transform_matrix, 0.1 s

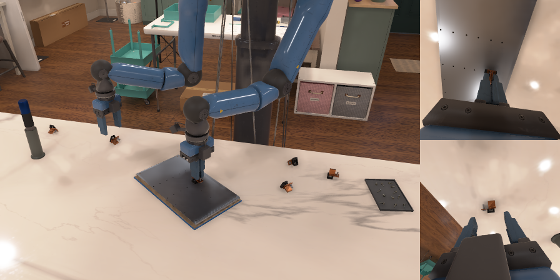R 267 -484 60, 0 0 -100, 95 -32 0, 62. L 462 -95 53, -1 -1 -100, -82 57 0, 7. Camera 1369 166 747, -83 -20 -52, -24 97 0
right matrix: 0.322 0.947 0.002 0.267 0.947 -0.322 0.003 -0.484 0.004 0.001 -1.000 0.060; gripper: 0.062
left matrix: -0.574 -0.819 -0.006 0.462 -0.819 0.574 -0.006 -0.095 0.008 0.001 -1.000 0.053; gripper: 0.007

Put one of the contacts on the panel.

left matrix: -0.574 -0.819 -0.005 0.462 -0.819 0.574 -0.007 -0.095 0.008 0.000 -1.000 0.046; gripper: 0.004
